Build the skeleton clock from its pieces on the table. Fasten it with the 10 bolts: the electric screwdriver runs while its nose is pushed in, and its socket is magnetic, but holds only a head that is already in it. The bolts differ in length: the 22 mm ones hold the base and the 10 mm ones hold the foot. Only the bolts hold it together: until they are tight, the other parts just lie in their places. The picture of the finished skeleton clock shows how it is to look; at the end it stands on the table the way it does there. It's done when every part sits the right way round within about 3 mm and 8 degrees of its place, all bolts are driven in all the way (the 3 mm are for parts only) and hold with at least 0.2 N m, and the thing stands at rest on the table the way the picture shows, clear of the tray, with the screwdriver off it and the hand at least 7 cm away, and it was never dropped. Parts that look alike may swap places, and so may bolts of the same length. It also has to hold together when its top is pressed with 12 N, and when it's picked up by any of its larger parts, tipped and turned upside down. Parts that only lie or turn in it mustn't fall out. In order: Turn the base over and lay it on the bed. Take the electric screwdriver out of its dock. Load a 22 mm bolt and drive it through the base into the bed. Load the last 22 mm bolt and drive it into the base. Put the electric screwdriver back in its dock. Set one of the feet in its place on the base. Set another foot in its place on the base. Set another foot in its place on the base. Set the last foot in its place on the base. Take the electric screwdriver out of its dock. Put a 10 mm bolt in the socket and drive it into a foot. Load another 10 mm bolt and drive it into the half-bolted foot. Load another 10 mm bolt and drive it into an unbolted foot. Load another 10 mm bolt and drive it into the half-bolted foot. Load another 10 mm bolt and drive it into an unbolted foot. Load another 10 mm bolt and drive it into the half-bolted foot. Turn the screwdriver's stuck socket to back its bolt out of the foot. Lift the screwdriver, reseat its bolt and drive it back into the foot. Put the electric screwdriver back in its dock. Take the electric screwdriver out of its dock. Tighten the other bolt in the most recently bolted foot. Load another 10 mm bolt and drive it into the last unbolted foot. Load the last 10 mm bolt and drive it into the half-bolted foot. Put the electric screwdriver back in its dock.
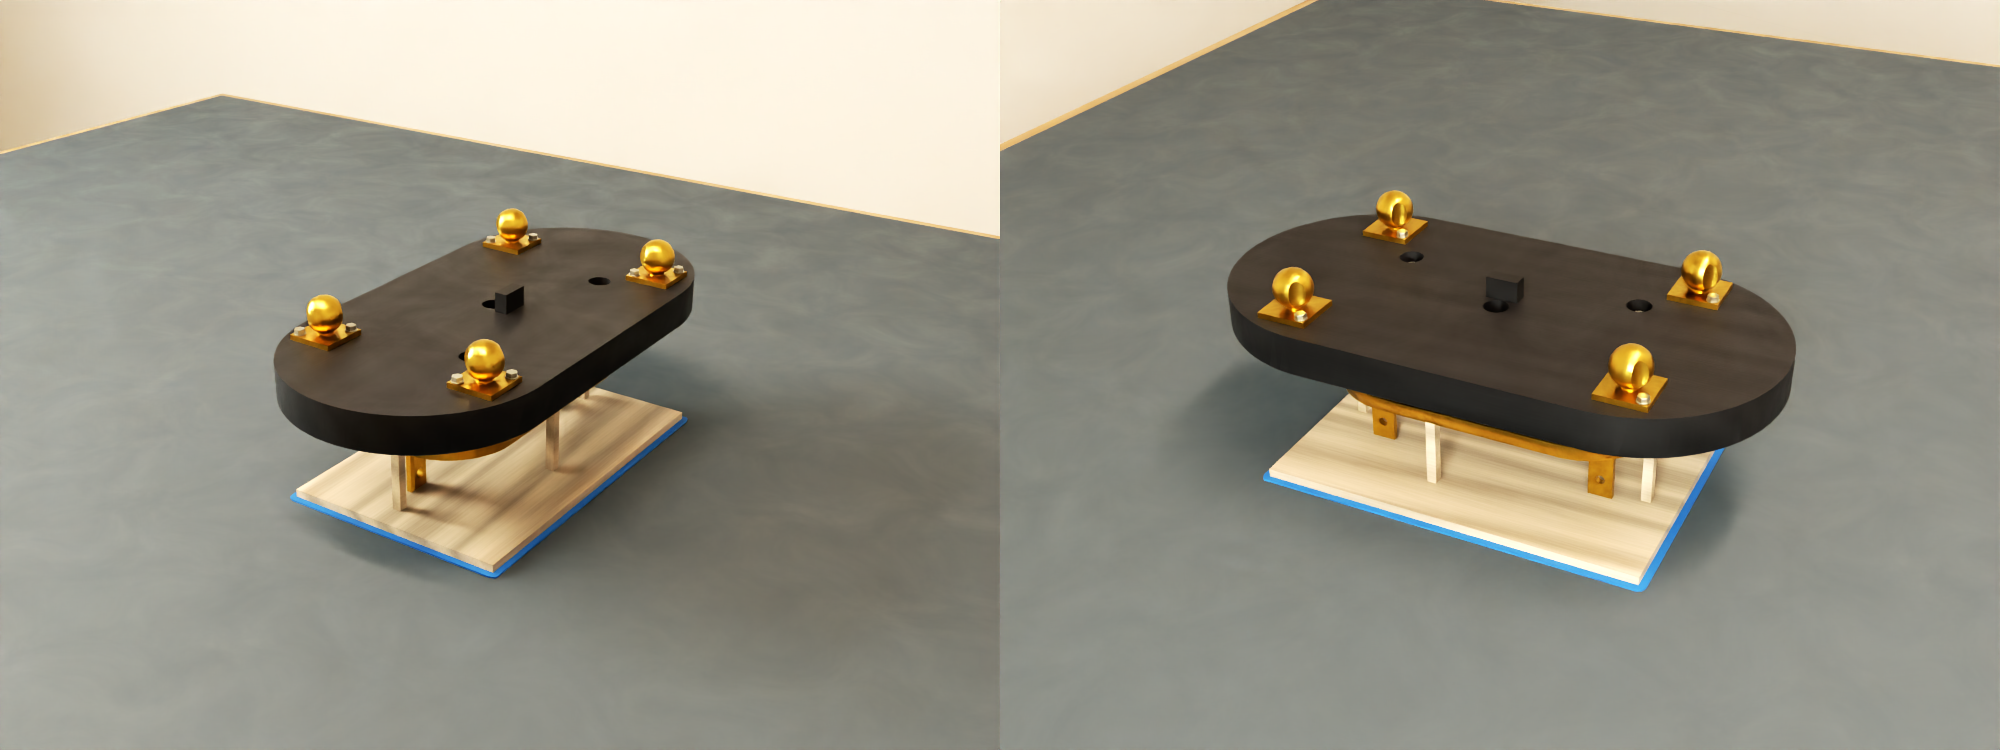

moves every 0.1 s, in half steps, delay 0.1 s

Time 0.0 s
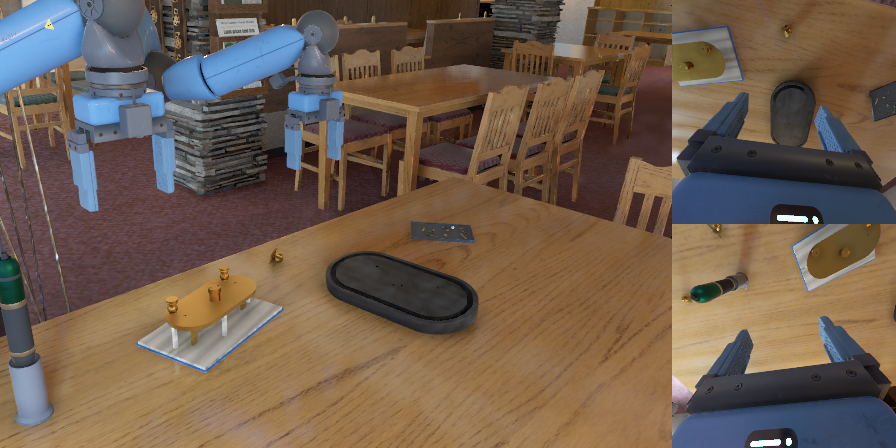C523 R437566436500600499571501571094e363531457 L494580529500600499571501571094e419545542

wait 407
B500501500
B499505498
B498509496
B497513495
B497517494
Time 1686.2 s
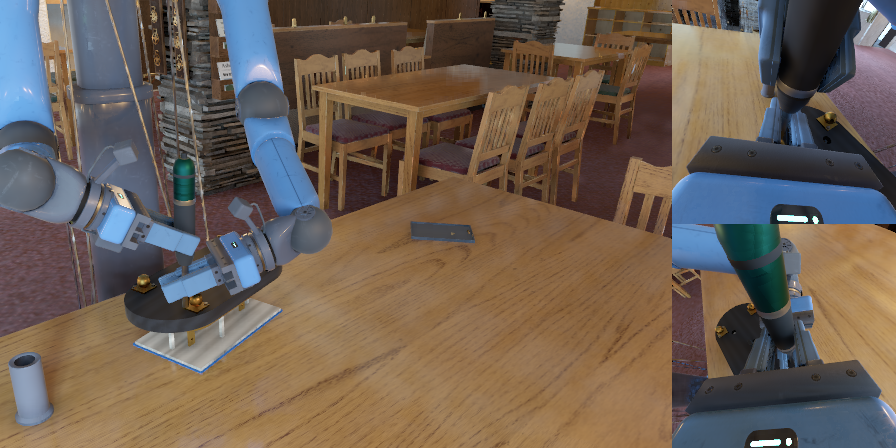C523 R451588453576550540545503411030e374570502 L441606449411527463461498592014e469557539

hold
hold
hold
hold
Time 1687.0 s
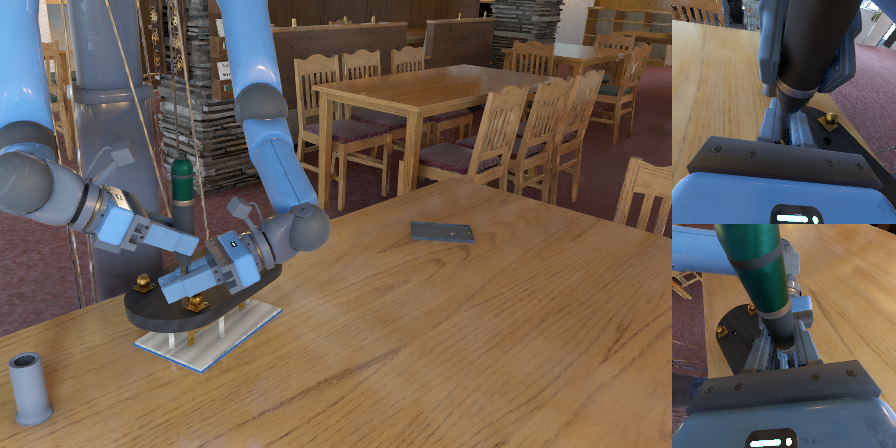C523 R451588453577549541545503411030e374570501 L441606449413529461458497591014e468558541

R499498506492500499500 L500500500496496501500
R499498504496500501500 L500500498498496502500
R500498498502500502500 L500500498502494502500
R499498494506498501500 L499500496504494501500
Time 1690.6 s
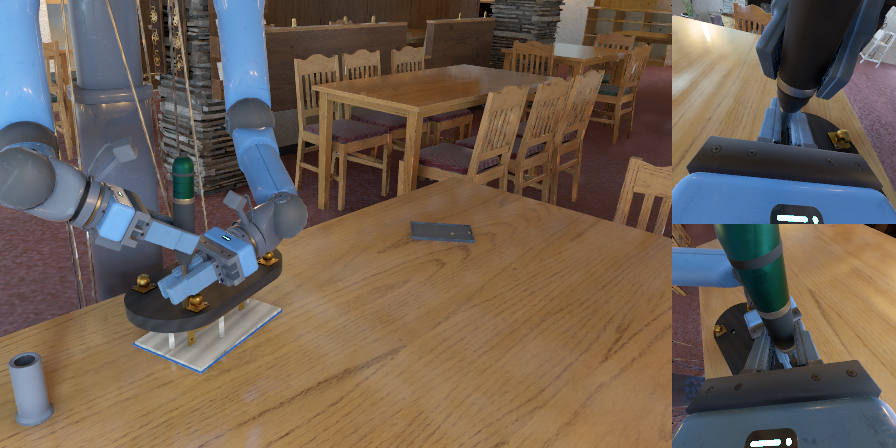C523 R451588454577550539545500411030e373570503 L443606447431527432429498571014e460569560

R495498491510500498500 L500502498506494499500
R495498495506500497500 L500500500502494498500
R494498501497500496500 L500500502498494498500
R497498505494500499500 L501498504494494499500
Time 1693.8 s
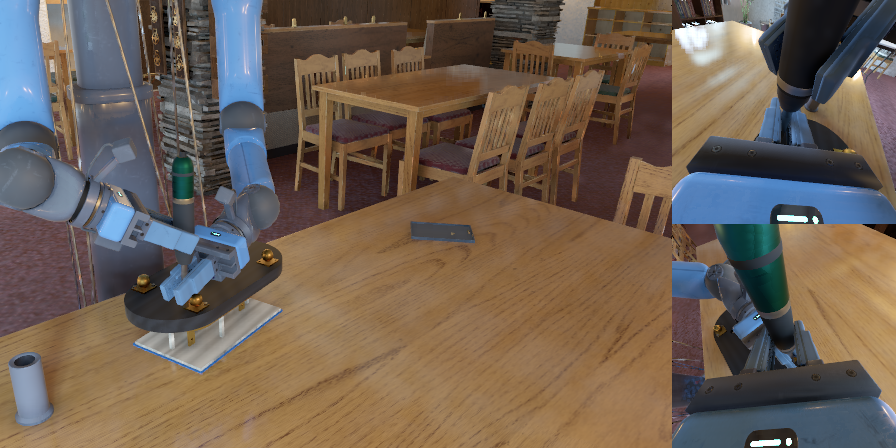C523 R451588453577550539545500411030e373570503 L445606445456527414411498545014e455572571

R497498494506500501500 L502500498502496500500
R497500496 L502498498500496500500
R500500500500500502500
R500500502
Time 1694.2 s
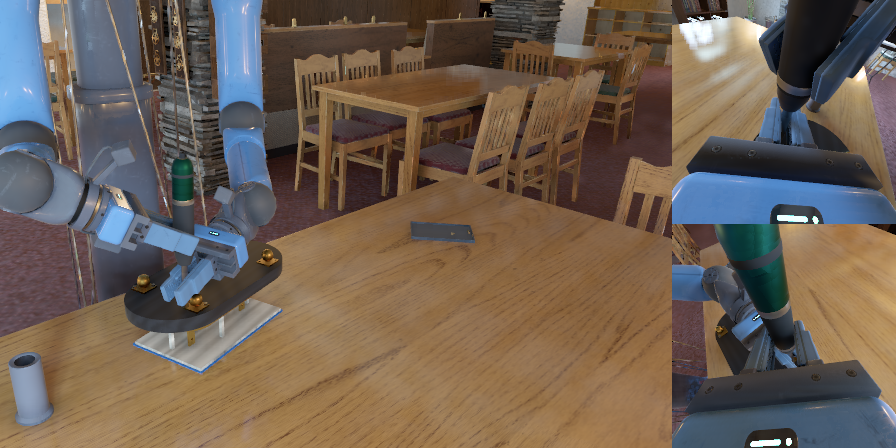C523 R451588453577550540545502411030e374570502 L445606445459529413409496542014e454572572

hold
hold
hold
hold
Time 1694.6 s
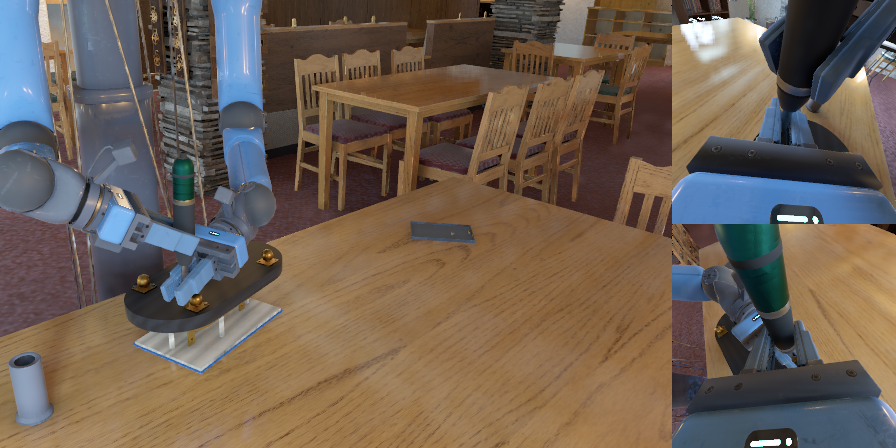C523 R451588453577550540545502411030e374570502 L445606445459528413409496542014e454572572

hold
hold
L500498500498500498515
L500498500498500498505
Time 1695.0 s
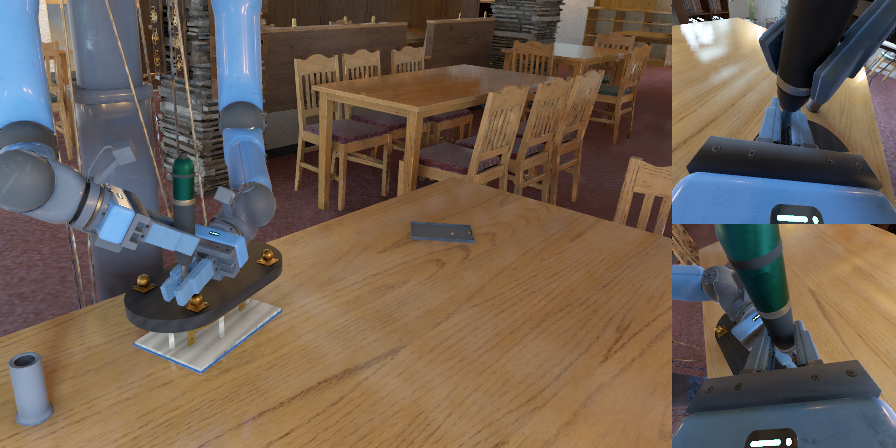C523 R451588453577550540545502411030e374570502 L445606445459528413409496542014e454572572

R500500498500500502500 L500498500500502498500
L496500501500516498500
R498500498 L490502503498530498500
L491500505498538500500
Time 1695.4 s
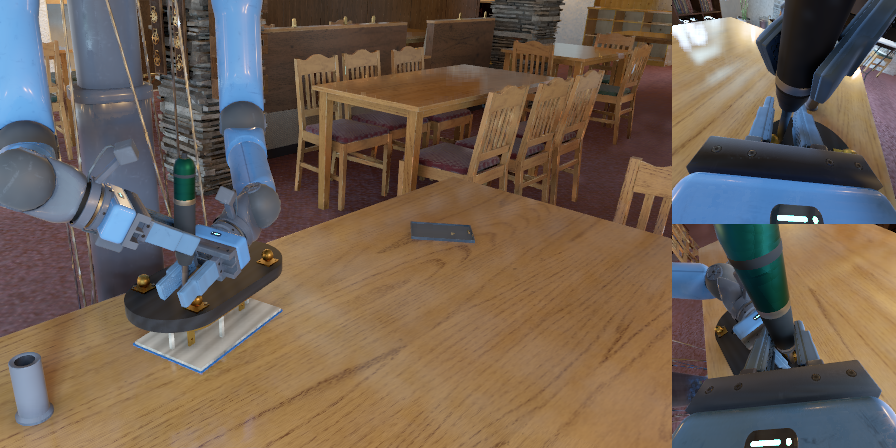C523 R451588453576550540545502411030e374570502 L445606445452528417413497549025e455572571

L491498507500538500500
R498500500498500500500 L491498507500538500500
L489500508500540500500
R498498500 L491500507502540500500
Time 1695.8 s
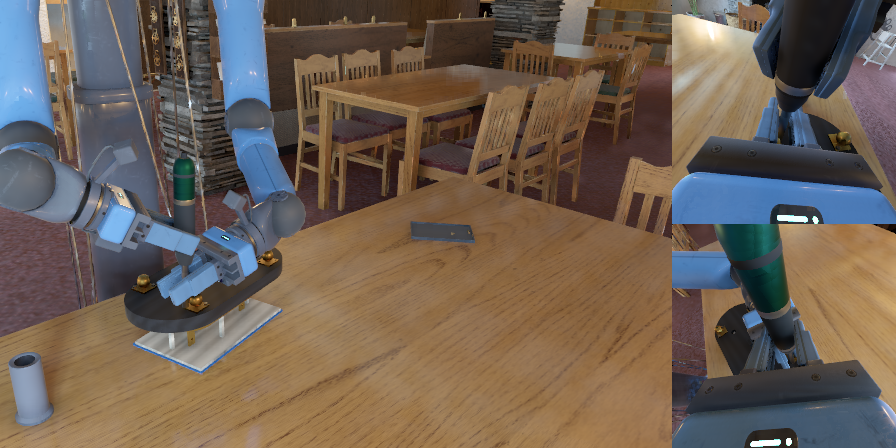C523 R451588453577550540545502411030e374570502 L443606447430527433430498572019e460569560

L493500507502538500500
L495500509500538500500
L495498509500538498500
L497498507500524498500
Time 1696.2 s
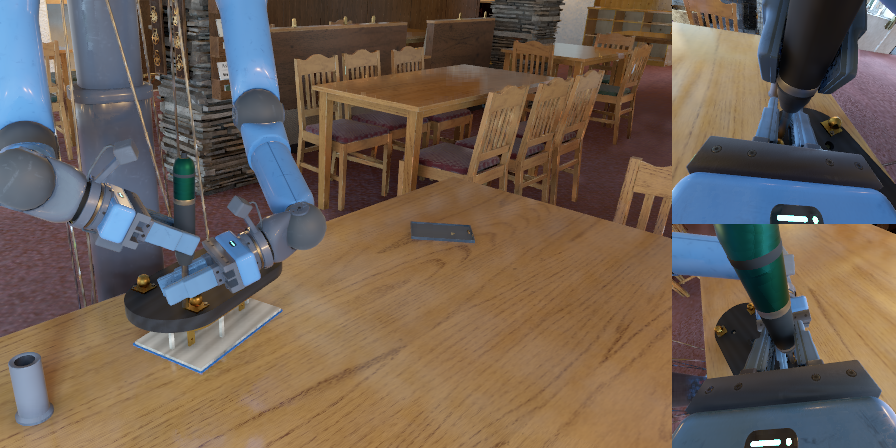C523 R451588453577550540545502411030e374570502 L441606448414527456454498589019e466562546

hold
L498500502502502500500
L498498500502500500481
L500500500500500500500
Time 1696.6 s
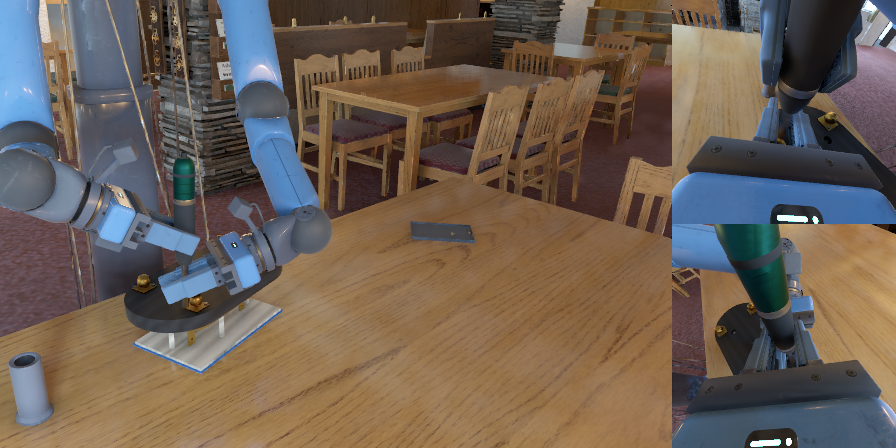C523 R451588453577550540545502411030e374570502 L441606449411527463461498592019e468557539

hold
hold
hold
hold
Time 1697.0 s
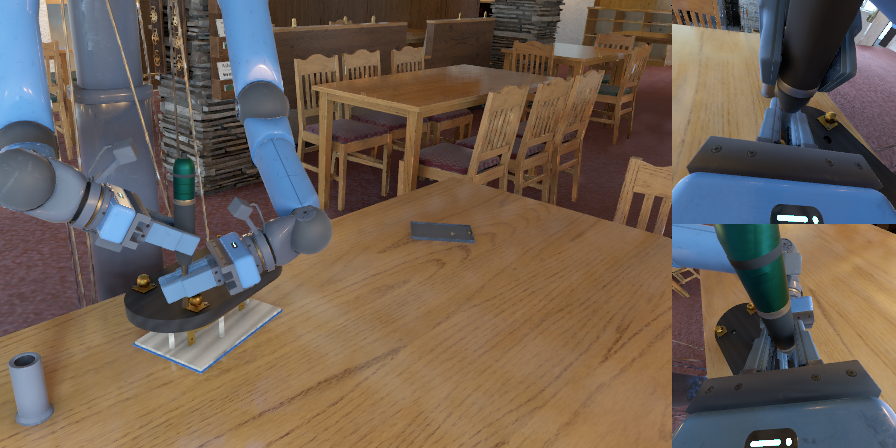C523 R451588453577550540545502411030e374570502 L441606449411527463461498592014e469557539

hold
hold
hold
hold
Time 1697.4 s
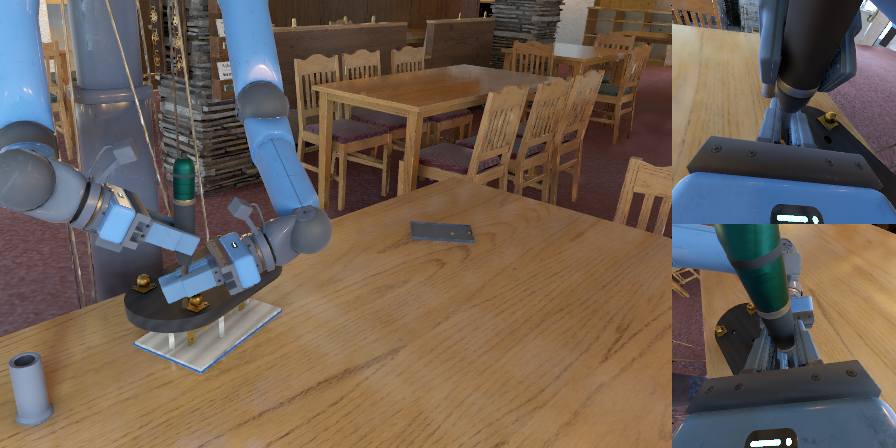C523 R451588453577550540545502411030e374570502 L441606449411527463461498592014e468557539

hold
hold
hold
hold
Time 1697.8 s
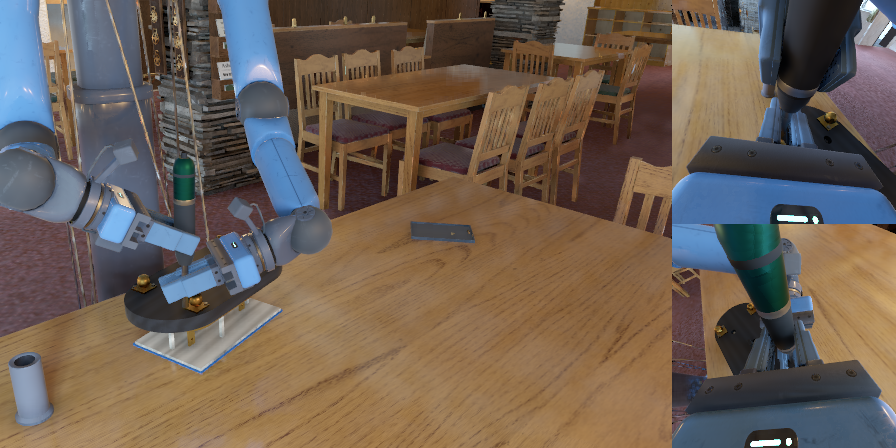C523 R451588453577550540545502411030e374570502 L441606449411527462461498592014e468557539

hold
hold
hold
R498498498500500500500 L500498498502498500500
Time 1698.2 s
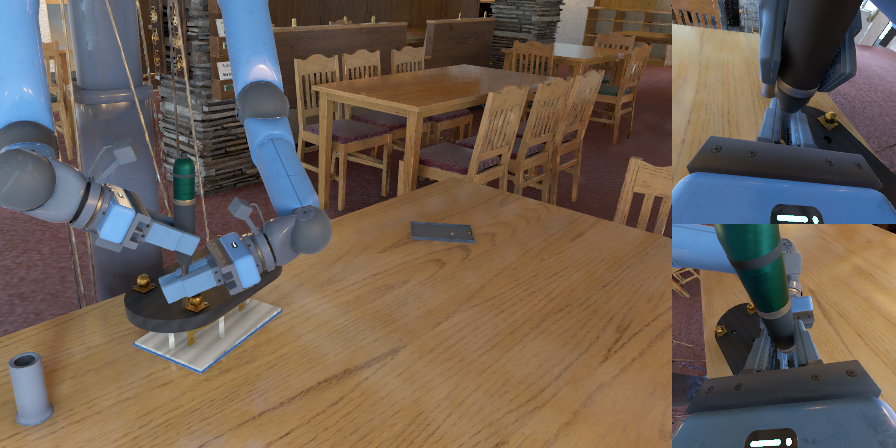C523 R451588453577550540545502411030e374570502 L441606449411527462461498592014e468557539

R498498498502500500500 L498498498502496500500
R496498501499500496500 L498498498500494498500
R494498503497500494500 L498500498497494496500
R497498507493500497500 L498498500496494499500
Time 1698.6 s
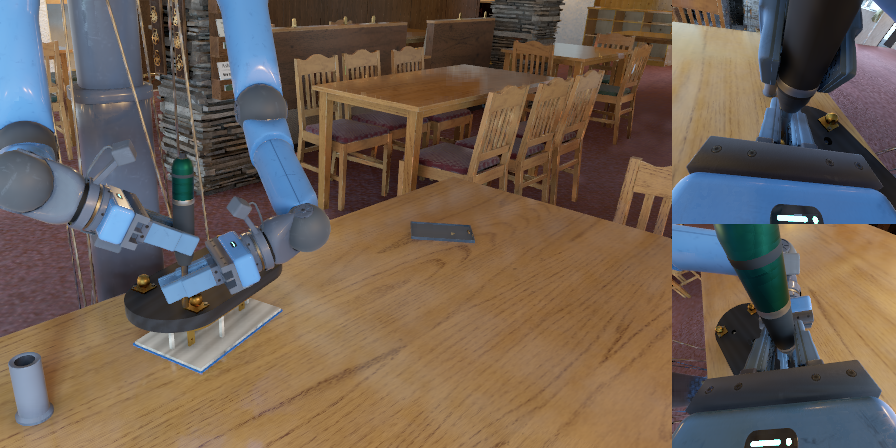C523 R451588453577549540545502411030e374570502 L441606449413528460458498591014e468558541

R499498508492500499500 L500498500496494501500
R502498502498500500500 L500498498500494502500
R501496496504500501500 L500498498505494503500
R499496494508500501500 L500500498506496501500
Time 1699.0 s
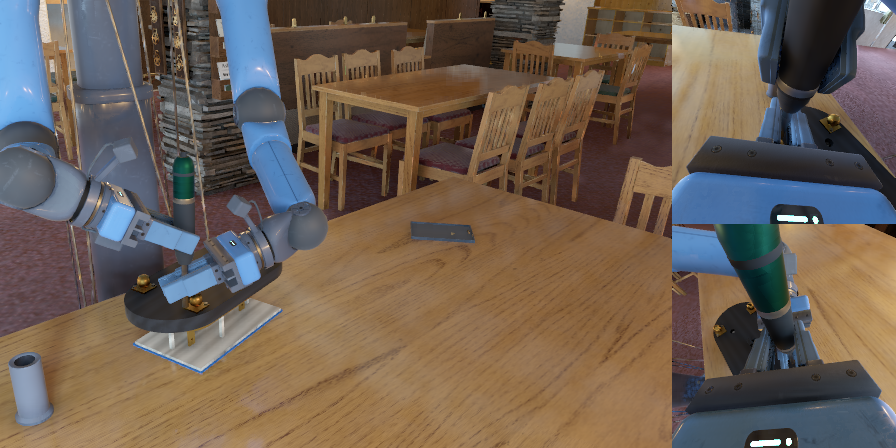C523 R451588453577551539545500411030e373570503 L441606449415527456454499589014e467561544

R497496492508500499500 L500500498506496499500
R496496499501500496500 L498500500502494498500
R495498505495500495500 L498498500496494499500
R495498507491500497500 L498498500494494499500
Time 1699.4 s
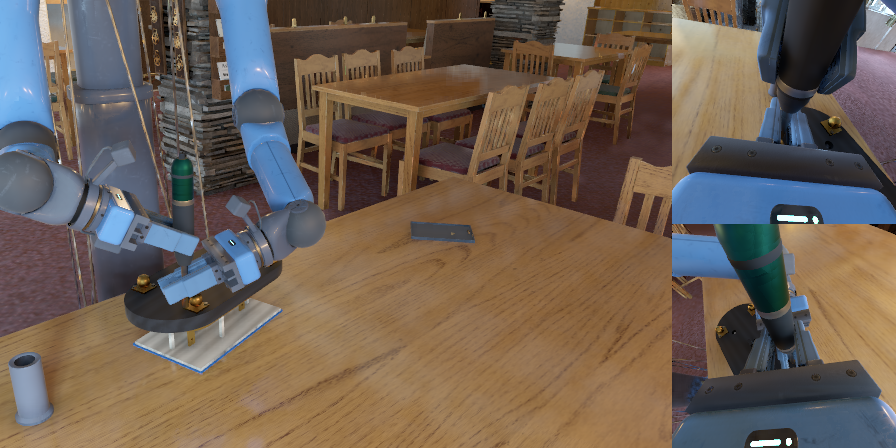C523 R451588453577549540545502411030e374570501 L441606448416529453451498587014e466562546

R499498506492500499500 L500498500496494501500
R500498500498500500500 L500498498500496502500
R501498494504500501500 L499498496505496503500
R500498490508500501500 L499500496506494501500
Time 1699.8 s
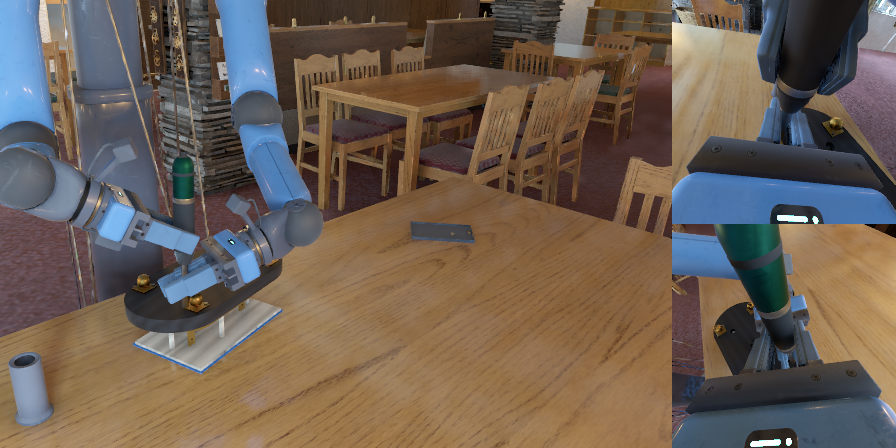C523 R451588453577550539545500411030e374570503 L441606448418528450447499585014e465563548

R498498490508500499500 L498500498504494499500
R495498497501500496500 L498500498500494498500
R494498503495502495500 L498500500496494499500
R495498505491502497500 L500498500494496499500
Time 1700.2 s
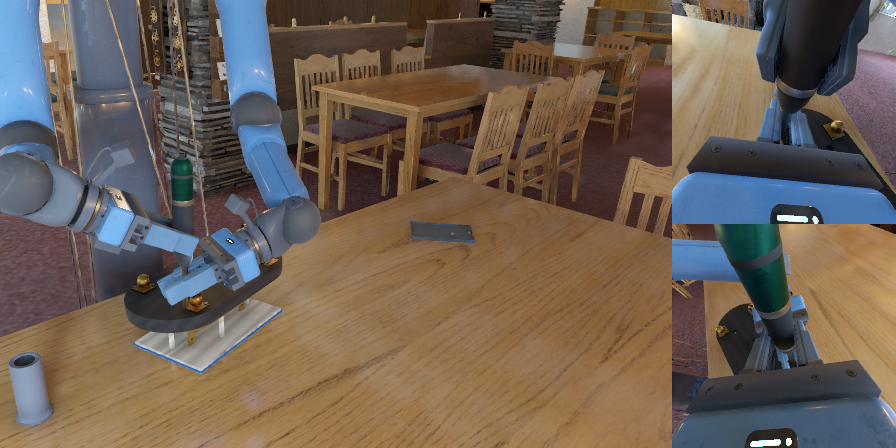C523 R451588453577549541546502411030e374569501 L442606447421529447444497583014e464564550

R499500506492500499500 L500498502494496501500
R500500500498500502500 L502500500500494502500
R501498494504500501500 L502500498504494501500
R499498492508500501500 L500500498506494501500
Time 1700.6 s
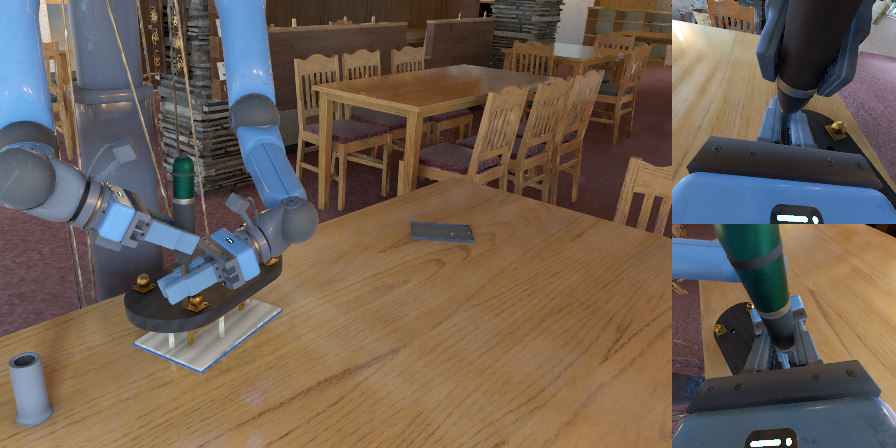C523 R451588453577550540546500411030e374570503 L442606447422527443441499581014e463565552

R497498492508500499500 L500500498504494499500
R493498497501502496500 L498498500500496498500
R492500503495502495500 L498498502496496499500
R493500507493502497500 L500498502494494499500
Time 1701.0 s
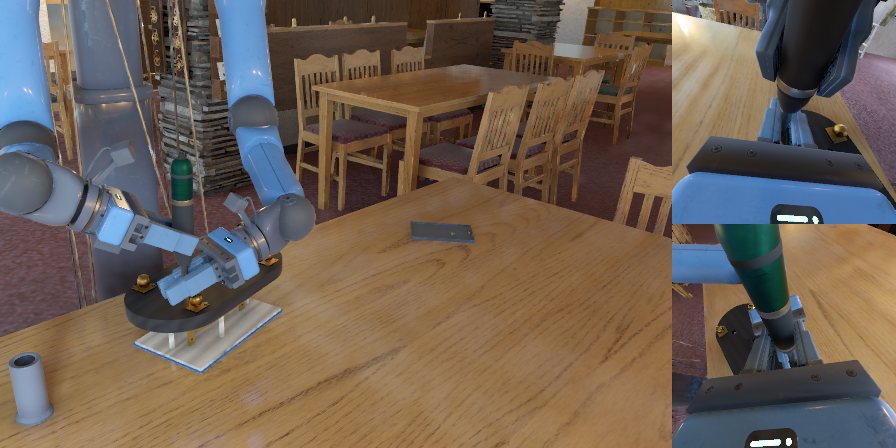C523 R451588453577549540546502411030e374570501 L442606447425529441438498578014e462566554

R497500507492500499500 L502498502494494501500
R500500500498500502500 L502498500498494502500
R499498494505500503500 L502500498505494503500
R498498490508500501500 L500500498506496501500
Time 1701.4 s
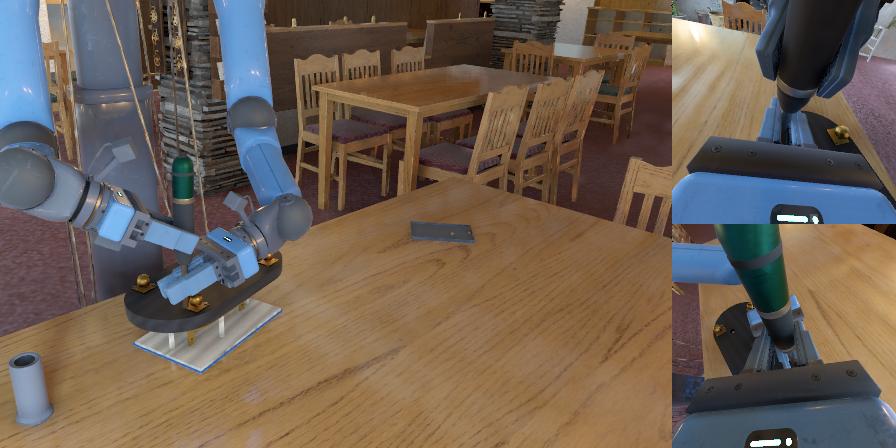C523 R451588453577550539545500411030e373570503 L442606447427527437434499575014e461567556

R497498490508500499500 L500502498504494499500
R493498497502500498500 L498500500500494498500
R492500503495502497500 L498500500496494499500
R495500507493502497500 L500498500494496499500
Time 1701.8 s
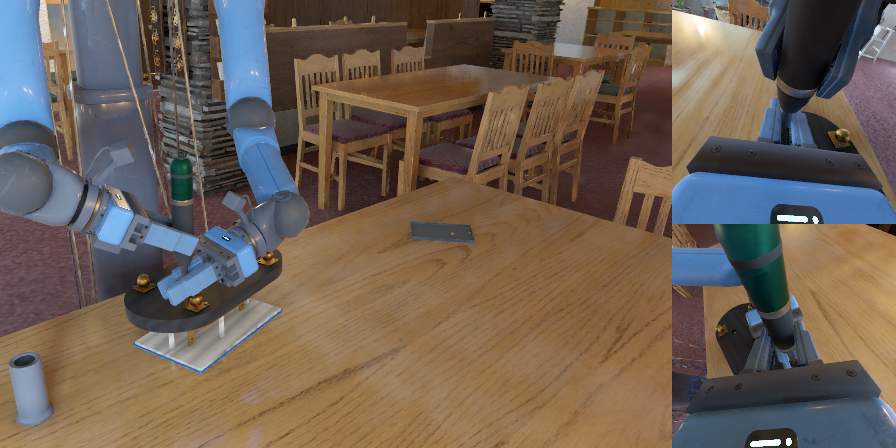C523 R451588453577549541546501411030e374570501 L442606446430529435431498573014e461568558

R497500507494500499500 L502498500496496501500
R498500502498500502500 L502500498500494502500
R499500496505500503500 L502500498505494503500
R499500492509500503500 L502500498506494501500
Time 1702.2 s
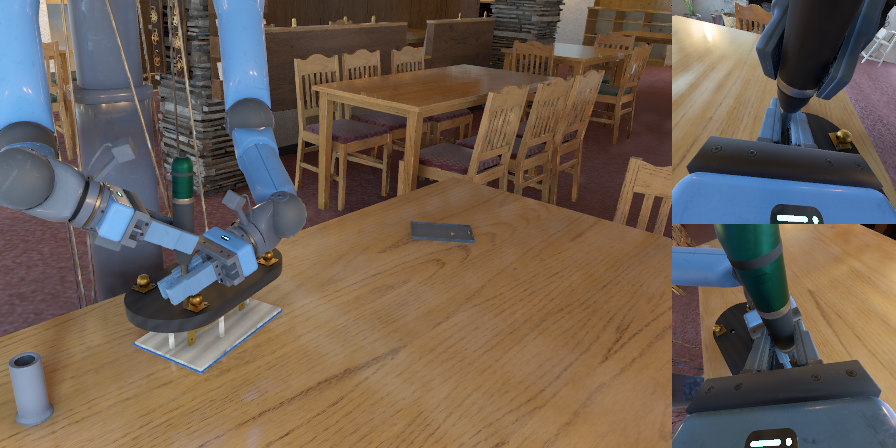C523 R451588453577550539545499411030e373570503 L443606446432527432429499570014e460569560

R497500490510500500500 L500500498504494499500
R493500497504500497500 L500498500500494498500
R494500503497502496500 L498498502496496499500
R495500505494502499500 L500496502494496499500
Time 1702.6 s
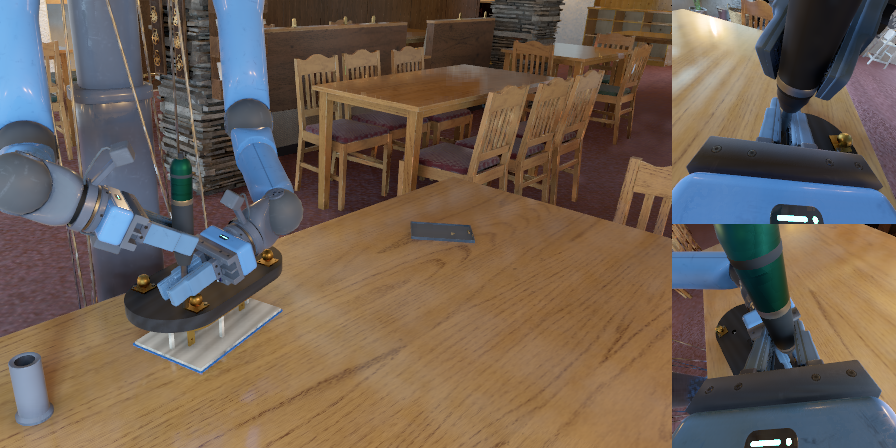C523 R451588453577549541546501411030e374570501 L443606446435529430426498567014e459569561

R497500507492500501500 L500496502494494501500
R498500500498500502500 L502498500498494502500
R499500494505500503500 L502498498504496501500
R498498490509500503500 L502500498506494501500
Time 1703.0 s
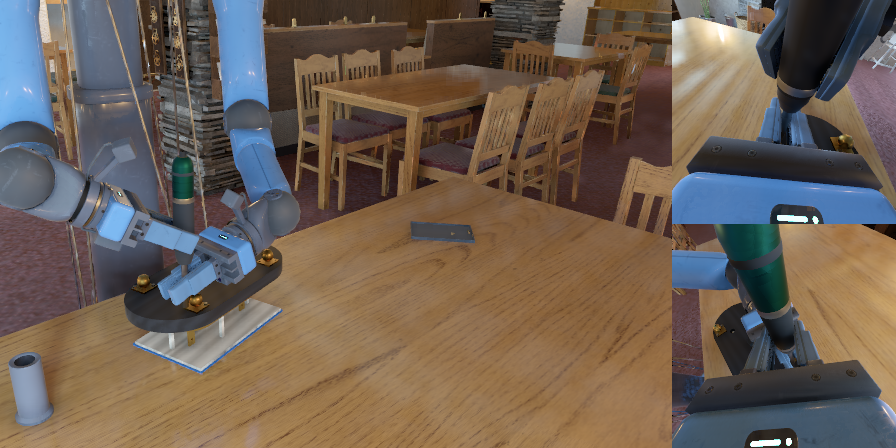C523 R451588453577550539545500411030e373570503 L443606446438527427424498564014e458570563

R497498490508500501500 L500500498504494499500
R493498497504502497500 L500498500500494498500
R494498503495502497500 L500498500495496497500
R497498507493502497500 L500498502494496499500
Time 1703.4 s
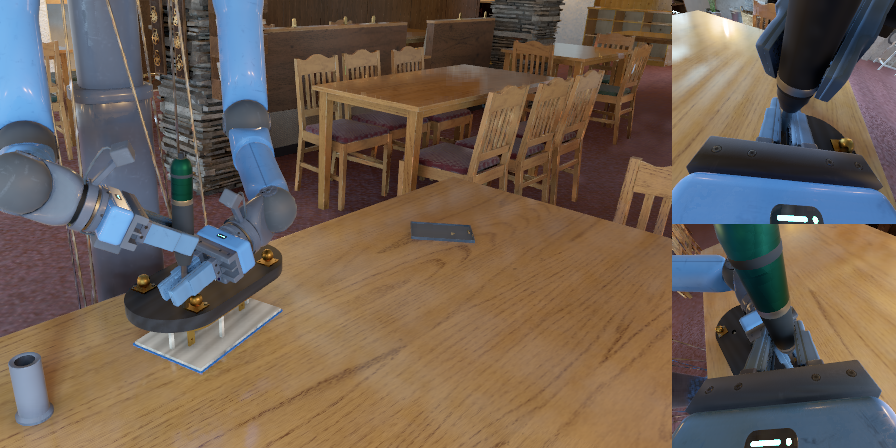C523 R451588453577549540546501411030e374570501 L443606446441529425421497561014e458570564

R499500506492500501500 L502498502494494501500
R500500502498500502500 L502498500498494502500
R501498494507500503500 L502500498504494501500
R498498490510500500500 L500500498506494499500
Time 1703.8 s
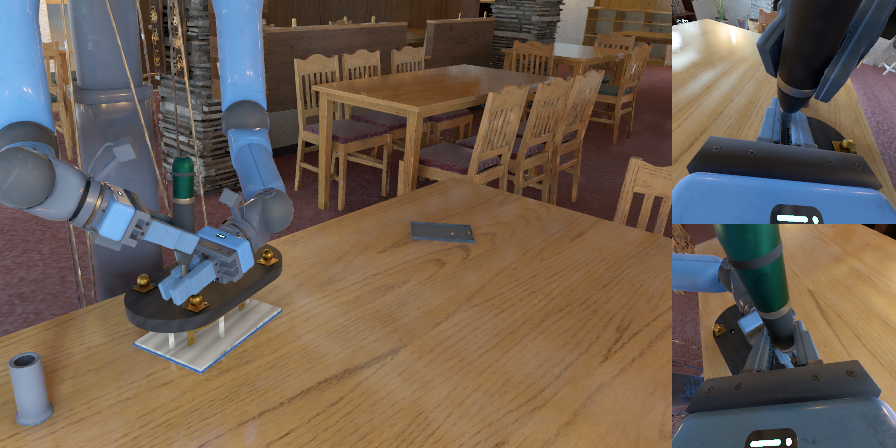C523 R451588454577550539545499411030e373570503 L444606446444527422419498558014e457571566

R497498492510500498500 L500500500504496499500
R496498499502500498500 L498500502500496498500
R497498505497502496500 L498498502495494497500
R497498507493502497500 L500498502494494499500
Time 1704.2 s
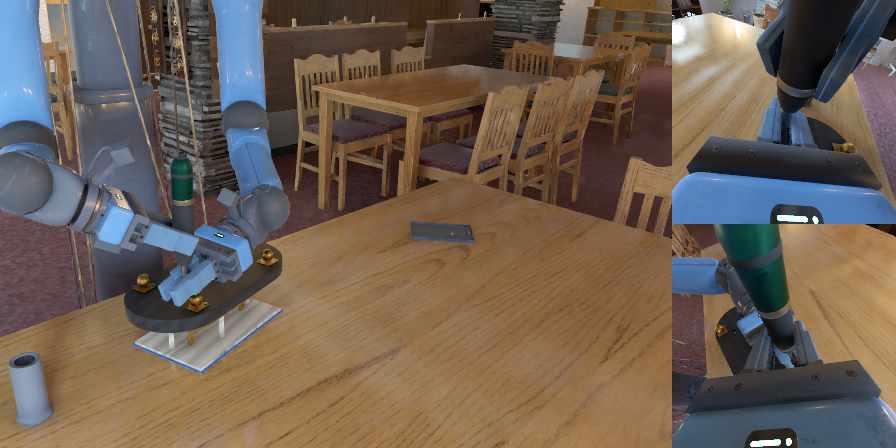C523 R451588453577549541546501411030e374570501 L444606445447529420416497555014e456571567

R497498509494500499500 L500500502496496501500
R498498502500500502500 L502500502500496500500
R499496496507500503500 L502502500504494501500
R499498492510500502500 L502502500506494501500
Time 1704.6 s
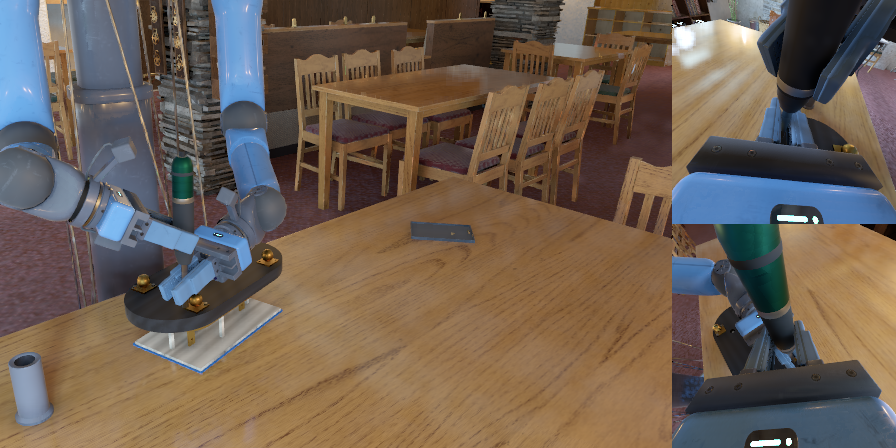C523 R451588453577550539545499411030e373570503 L444606445450527418414498552014e456572569

R499498492510500500500 L500502500504494499500
R496498499504500497500 L500502500500494498500
R494498503497500496500 L498500502495496497500
R495498507494502499500 L500500502494496499500
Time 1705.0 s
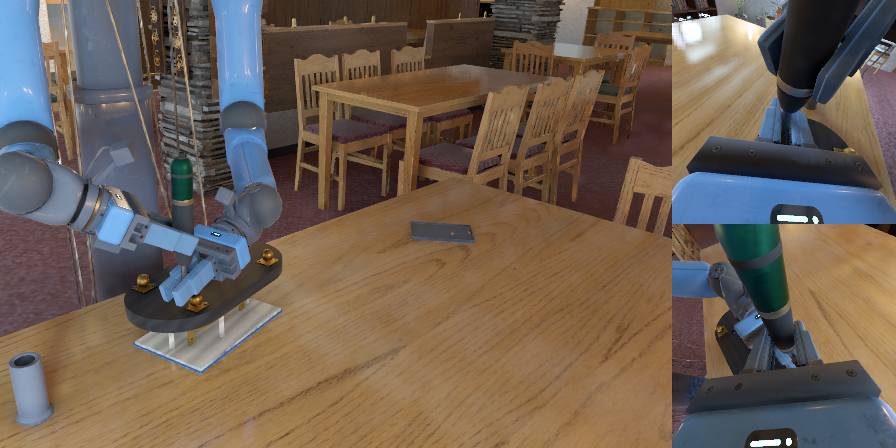C523 R451588453577549540546501411030e374570502 L444606445454529416412497548014e455572570

R499498508494502501500 L500500502494496501500
R500498502500500502500 L500500500500494500500
R501498496507498503500 L500500498504494501500
R501498494507500503500 L500500498504496501500
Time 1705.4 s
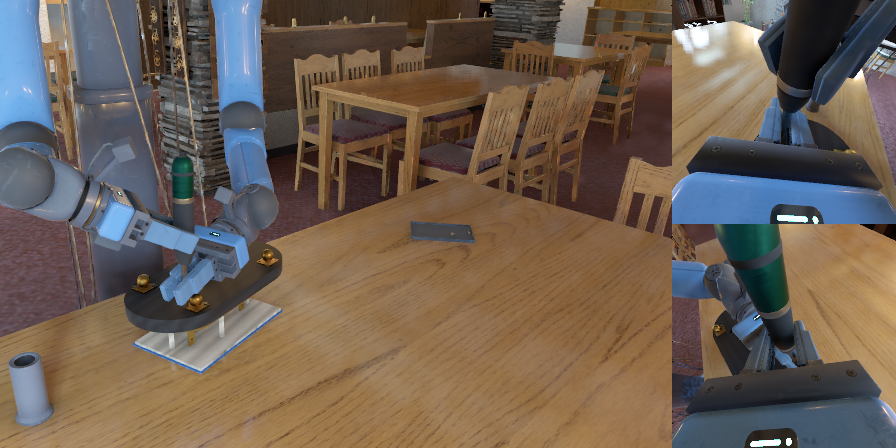C523 R451588453577550539545499411030e373570503 L445606445457527414410498544014e455572571

R499500496506500501500 L500500500502496500500
R500500500502500500500
R500500502498502502500
L498500502498500500500
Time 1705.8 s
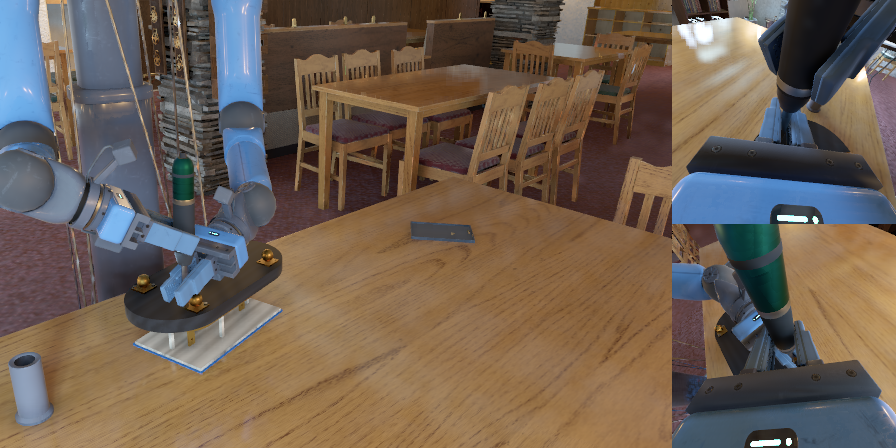C523 R451588453577550540546501411030e374570502 L445606445459528413409496542014e454572572

hold
hold
hold
hold
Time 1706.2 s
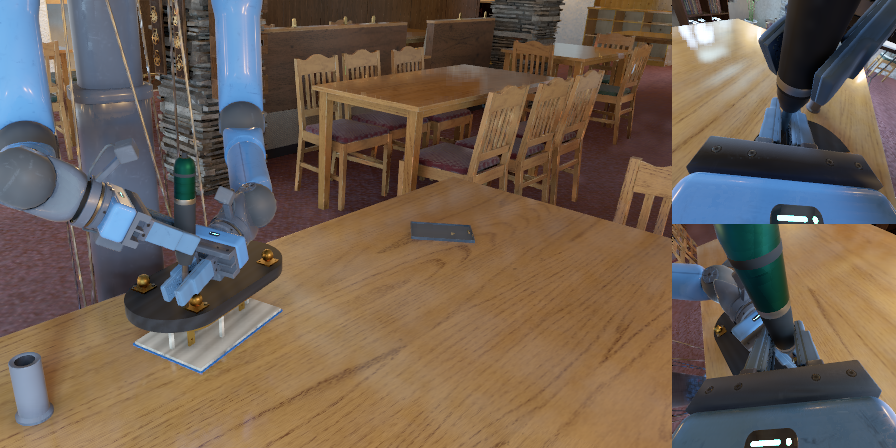C523 R451588453577551539545501411030e374570502 L445606445459528413409496542014e454572572

hold
hold
hold
hold
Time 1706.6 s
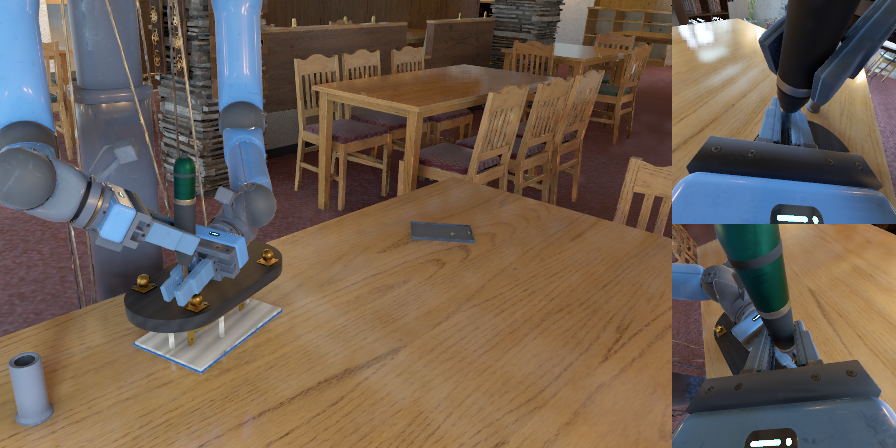C523 R451588453577551539545501411030e374570502 L445606445459528413409496542014e454572572

hold
hold
hold
hold
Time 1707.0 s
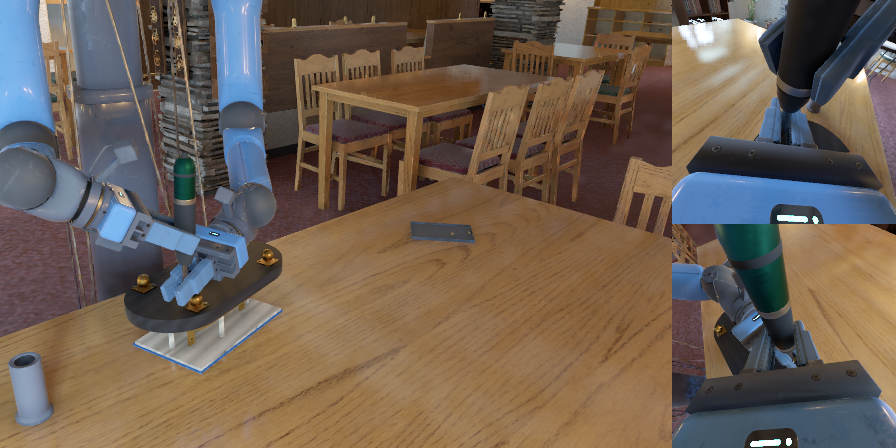C523 R451588453577551539545501411030e374570502 L445606445459528413409496542014e454572572

hold
hold
hold
hold
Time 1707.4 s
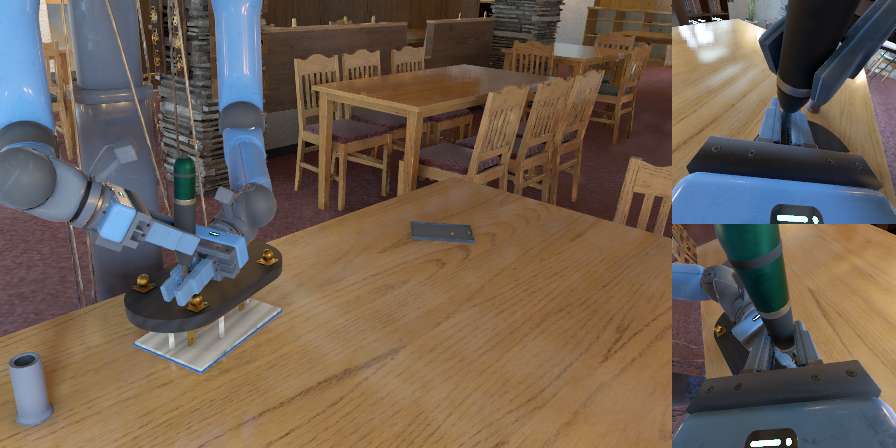C523 R451588453577551539545501411030e374570502 L445606445459527413409496542014e454572572

L498500500500500498500
hold
hold
hold
